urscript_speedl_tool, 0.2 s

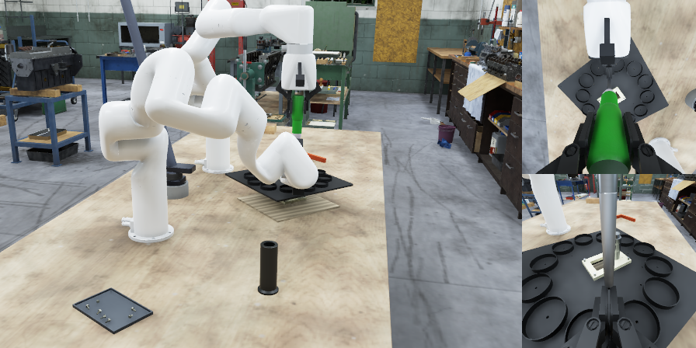R 115 469 1504, 0 32 95, 100 0 0, 2. L 115 253 1530, 1 100 -1, -100 1 3, 34. Camera 596, 1 29 96, 100 -2 0

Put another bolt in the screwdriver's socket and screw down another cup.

speedl(in_tool([0.000, 0.000, 0.000, 0.00, 0.00, 0.00]), a=5) # right
rq_move(254) # right
speedl(in_tool([0.000, 0.000, 0.000, 0.00, 0.00, 0.00]), a=5) # left
rq_move(255) # left
